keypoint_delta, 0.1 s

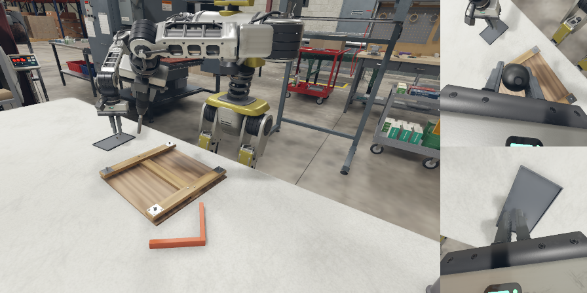R -415 421 873, 0 100 0, -99 0 -15, 10. L -215 198 657, -28 75 60, 96 26 13, 36. Base. Camera 481, 2 48 88, 100 -4 0

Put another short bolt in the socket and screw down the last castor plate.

R496499507504500489495500510 L500500500491497499510502501 B500500500
